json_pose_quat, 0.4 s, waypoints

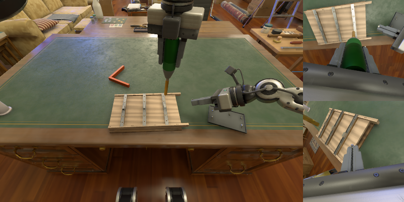R 425 -169 92, 29 76 -58, 70 -58 -42, 2. L 428 -51 271, 0 0 -100, -31 -95 0, 37. Base. Head 0 50. Camera 117 0 466, 64 0 -77, 0 -100 0
{"right": {"position": [0.425, -0.169, 0.092], "rotation": [0.351, -0.839, -0.295, -0.294], "gripper": 0.002}, "left": {"position": [0.428, -0.051, 0.271], "rotation": [0.001, -0.988, 0.158, -0.001], "gripper": 0.037}, "base": [0.000, 0.000, 0.000], "head": [-0.002, 0.872]}

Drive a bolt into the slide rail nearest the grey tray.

{"right": {"position": [0.434, -0.123, 0.097], "rotation": [0.430, -0.702, -0.440, -0.360], "gripper": 0.000}, "left": {"position": [0.428, -0.051, 0.272], "gripper": 0.000}}
